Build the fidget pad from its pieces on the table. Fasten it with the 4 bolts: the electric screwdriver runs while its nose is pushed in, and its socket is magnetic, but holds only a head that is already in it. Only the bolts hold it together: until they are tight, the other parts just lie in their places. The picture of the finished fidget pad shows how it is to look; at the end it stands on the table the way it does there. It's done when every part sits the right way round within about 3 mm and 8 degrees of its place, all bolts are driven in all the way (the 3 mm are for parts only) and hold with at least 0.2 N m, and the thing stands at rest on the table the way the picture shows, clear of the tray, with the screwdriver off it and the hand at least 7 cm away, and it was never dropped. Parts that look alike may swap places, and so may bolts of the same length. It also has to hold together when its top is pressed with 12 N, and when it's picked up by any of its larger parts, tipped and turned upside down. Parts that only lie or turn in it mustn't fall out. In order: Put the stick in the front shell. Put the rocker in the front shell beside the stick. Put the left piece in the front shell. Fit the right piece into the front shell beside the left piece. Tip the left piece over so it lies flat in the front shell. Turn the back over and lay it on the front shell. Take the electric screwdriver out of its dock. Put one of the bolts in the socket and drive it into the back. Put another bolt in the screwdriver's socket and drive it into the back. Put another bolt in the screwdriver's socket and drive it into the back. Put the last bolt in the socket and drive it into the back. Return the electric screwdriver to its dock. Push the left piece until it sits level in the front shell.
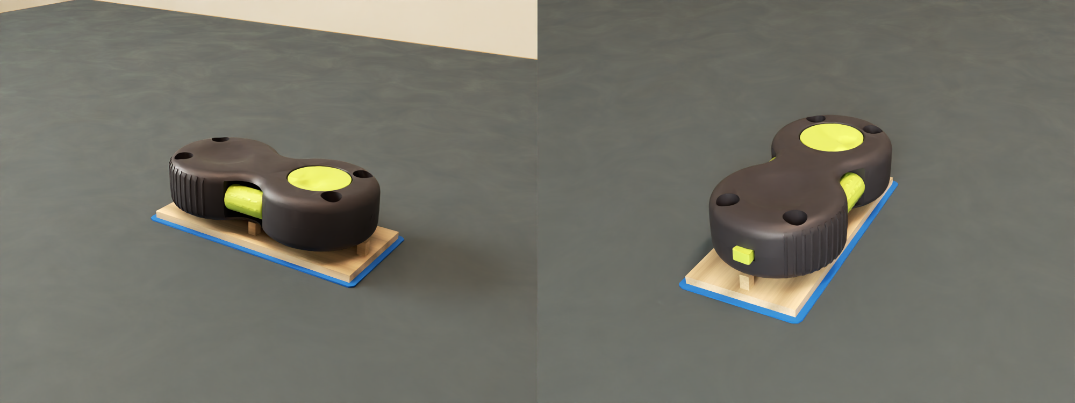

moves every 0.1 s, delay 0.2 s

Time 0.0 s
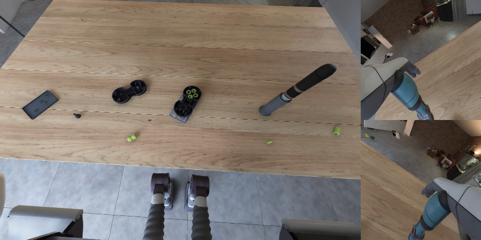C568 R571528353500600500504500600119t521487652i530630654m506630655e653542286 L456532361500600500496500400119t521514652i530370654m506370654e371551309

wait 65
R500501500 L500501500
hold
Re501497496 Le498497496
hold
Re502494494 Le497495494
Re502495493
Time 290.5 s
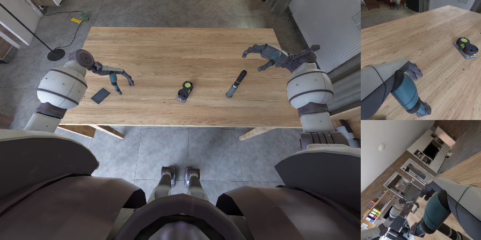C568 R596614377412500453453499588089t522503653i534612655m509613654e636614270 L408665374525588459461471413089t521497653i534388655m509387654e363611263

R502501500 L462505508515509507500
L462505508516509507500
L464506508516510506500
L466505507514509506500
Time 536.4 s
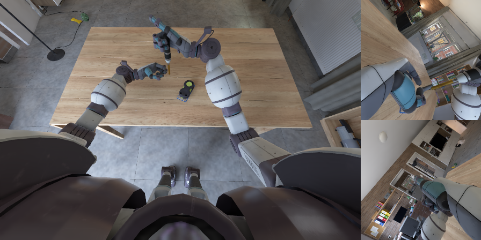C568 R472587366416495446446500584000t585617598i531550584m507548579e579641280 L478646383587498450451485414000t524456633i527427635m509445593e390628279

hold
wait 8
R502501499 L500500500501500501500
R505504497 L500501499502499503500
R512511493500500499500 L501502496504499506500
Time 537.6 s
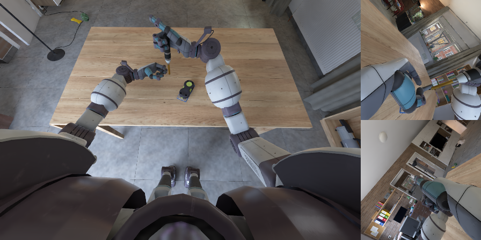C568 R472588366416495446446500584000t585617598i531550584m507548579e579641280 L478646383587498450451485414000t524456633i527427635m509445593e390628279

R519518489 L502504493506499509500
R527526486500500498500 L502505492508499512500
R532530485 L502506490510498514500
R534532484500500499500 L501507489511498515500
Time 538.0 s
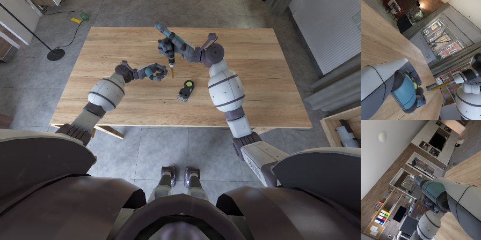C568 R478593363416495447446501584000t585617598i531550584m507548579e582642275 L479648381587509452453485413000t524456633i527427635m509445593e387627277

R532532484500500499500m500501495 L502507488511498516500e476485491
R528531485 L502506489511498516500
R524529487500499499500 L502507489511498516500
R516526490 L503509488511498515500
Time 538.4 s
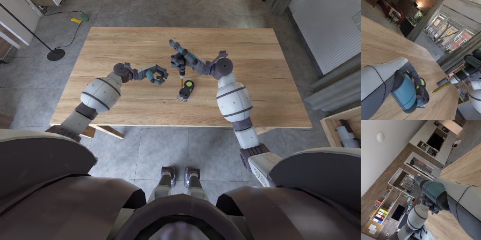C568 R493608356415496447447502585000t585617598i531550584m507548578e591645260 L480652377582538458459490409000t524456633i527427635m509445593e376620273

R509521495500499499500 L503508488511498515500
R504514498 L503507488511498516500
R501510499 L503509488510498516500
R500504500 L504508488511498516500
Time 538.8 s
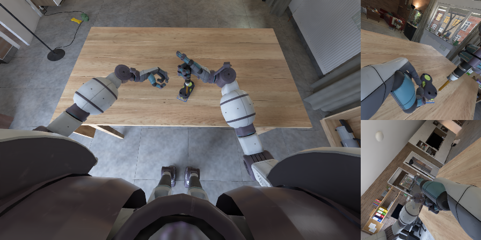C568 R497617353415496447447503585000t585617598i531550584m507548578e593646255 L480656373574559467463494407000t524456633i527427635m509445593e371616271

L504508488511498515500
L504507489511498515500
L504508489511499516500
L505508489511499516500
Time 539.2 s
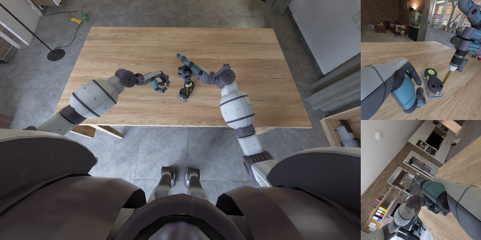C568 R497618353416496447446503584000t585617598i531550584m507548578e593646254 L481661368558579481467501406000t524456633i527427635m509445593e365612268

L505509488511498516500
L506509488511498516500
L505509488511498516500e512516490
L505509488511498516500
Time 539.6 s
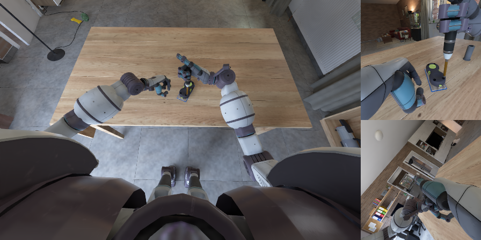C568 R497618353416496447446503584000t585617598i531550584m507548578e593646254 L482665364541591493468507406000t524456633i527427635m509445593e367615265

L505510488511498516500
L505511487511498517500
L504511487511498517500
L504512486511498516500
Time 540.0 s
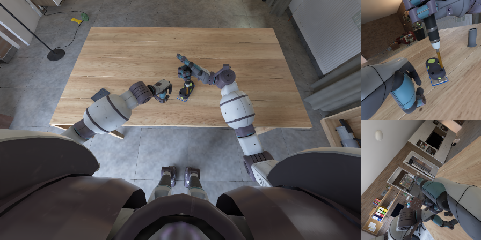C568 R497618353416496447446503584000t585617598i531550584m507548578e593646254 L484669360520598508468515406000t524456633i527427635m509445593e372621260

L504513487511498516500
L505513488510498516500
L504511490509499515500e517514492
L503509492507499511500
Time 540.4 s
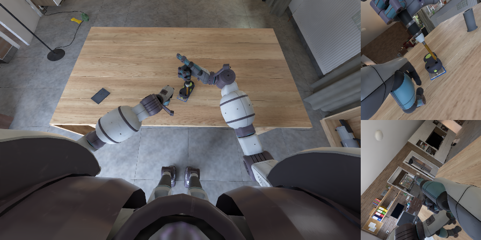C568 R497618353416496447446503584000t585617598i531550584m507548578e593646254 L484674355495597525467522408000t524456633i527427635m509445593e382631253

L502506495505499507500
L501503497502499504500
L500501499501500502500
hold
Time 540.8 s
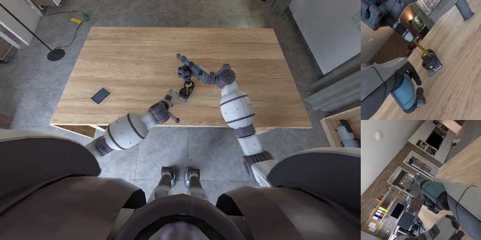C568 R497618353416496447446503584000t585617598i531550584m507547578e593646254 L485676353484593532465525410000t524456633i527427635m509445593e386634251

L500501500
hold
hold
hold
hold
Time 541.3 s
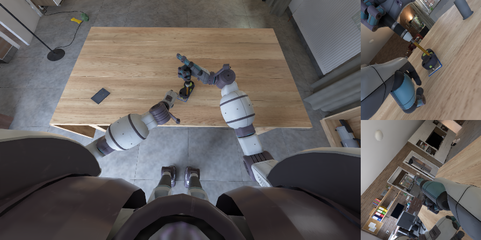C568 R497618353416496447446503584000t585617598i531550584m507547578e593646254 L485676353484593532465525410000t524456633i527427635m509445593e386634251

hold
hold
hold
hold
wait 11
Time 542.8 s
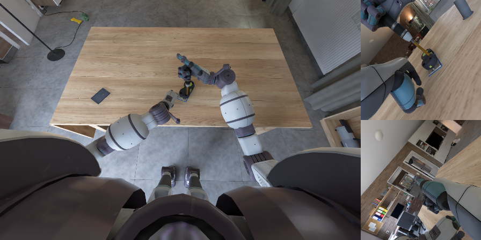C568 R497618353416496447446503584000t585617598i531550583m507547578e593646254 L485676353484593532465525410000t524456633i527427635m509445593e386634251

hold
hold
hold
hold
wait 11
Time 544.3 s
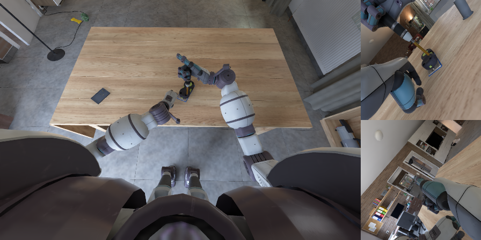C568 R497618353416496447446503584000t585617598i531550583m507547578e593646254 L485676353484593532465525410000t524456633i527427635m509445593e386634251

hold
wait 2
R499499499
R498499499501500500500
hold
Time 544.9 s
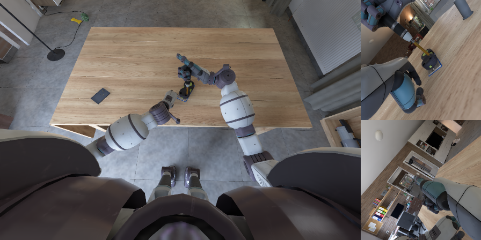C568 R497618353416496447446503584000t585617598i531550583m507547578e593646254 L485676353484593532465525410000t524456633i527427635m509445593e386634251

R499499500
R500499500500500500500
hold
hold
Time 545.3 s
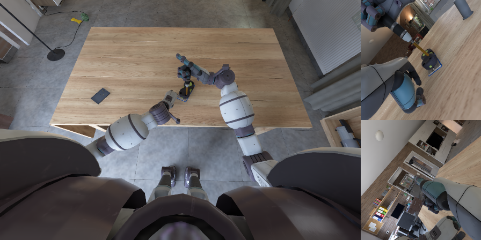C568 R497618353416495447446502584000t585617598i531550583m507547578e592646254 L485676353484593532465525410000t524456633i527427635m509445593e386634251

R499499500501500500500
hold
hold
hold
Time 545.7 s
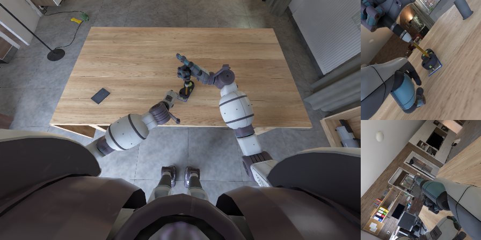C568 R497618353416495447446502584000t585617598i531550583m507547578e592646254 L485676353484593532465525410000t524456633i527427635m509445593e386634251

hold
hold
hold
hold
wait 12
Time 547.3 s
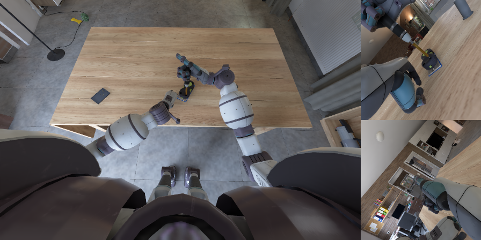C568 R497618353416495447446502584000t585617598i531550583m507547578e592646254 L485676353484593532465525410000t524456633i527427635m509445593e386634251

hold
hold
hold
hold
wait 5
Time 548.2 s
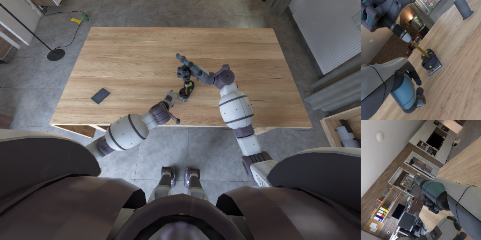C568 R497618353416495447446502584000t585617598i531550583m507547578e592646254 L485676353484593532465525410000t524456633i527427635m509445593e386634251

hold
hold
hold
hold
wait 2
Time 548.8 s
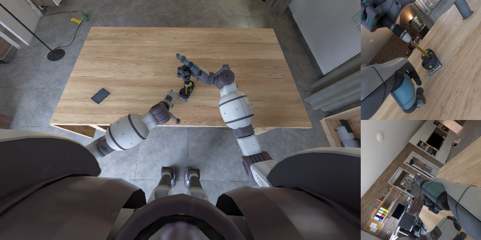C568 R497618353416495447446502584000t585617598i531550583m507547578e592646254 L485676353484593532465525410000t524456633i527427635m509445593e386634251

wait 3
R500500500
R500502500
R500504500
R499505500
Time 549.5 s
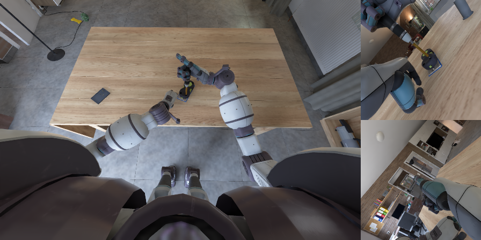C568 R497618353416495447446502584000t585617598i531550583m507547578e592646254 L485676353484593532465525410000t524456633i527427635m509445593e386634251

R499505500
R500505500
R501504500
R500503500
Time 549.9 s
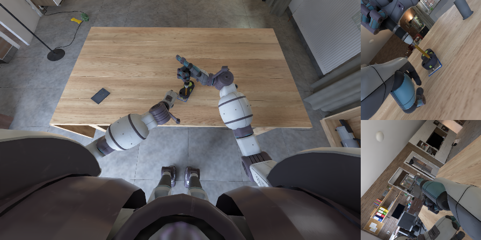C568 R496620353416495447446502584000t585617598i531550583m507547578e591647254 L485676353484593532465525410000t524456633i527427635m509445593e386634251

R500503500
R500504500
R500499500
hold
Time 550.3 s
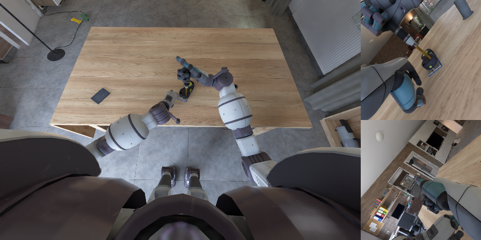C568 R497622353416495447446501584000t585617598i531550583m507547578e591647254 L485676354484593532465525410000t524456633i527427635m509445593e386634251

R500499500
hold
hold
hold
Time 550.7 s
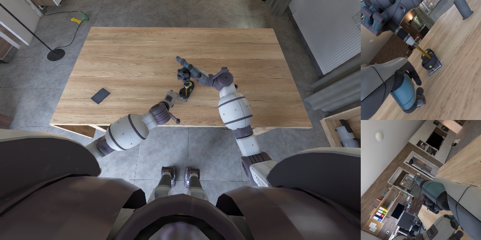C568 R497622353416495447446502584000t585617598i531550583m507547578e591647253 L485676353484593532465525410000t524456633i527427635m509445593e386634251

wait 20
R500499500
R500498499
R500499499
R500501499
R500503500
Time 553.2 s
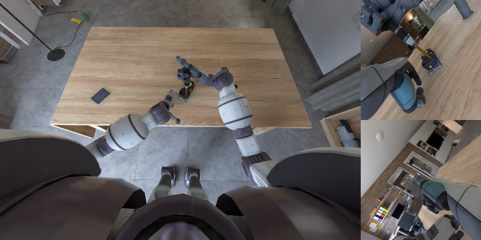C568 R497621353416495447446502584000t585617598i531550583m507547578e591647253 L485676353484593532465525410000t524456633i527427635m509445593e386634251

R500504500
R500503500
hold
R500500500
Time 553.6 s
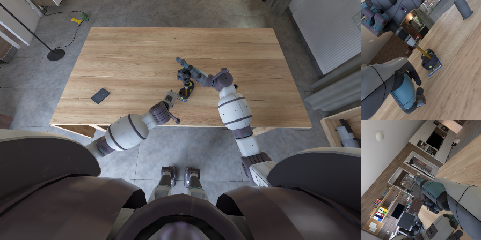C568 R497623353416495447446501584000t585617598i531550583m507547578e591647253 L485676353484593532465525410000t524456633i527427635m509445593e386634251

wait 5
Ri500500496
R500501500
R500502500
R500504500
hold
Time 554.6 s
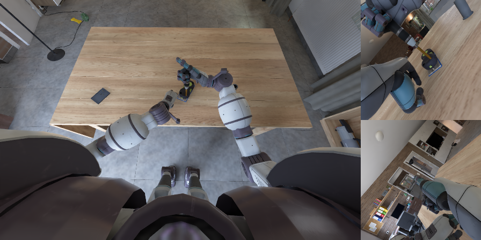C568 R497623353416495447446501584000t585617598i531549583m507547578e591647253 L485676354484593532465525410000t524456633i527427635m509445593e386634251

hold
R500503500
hold
hold
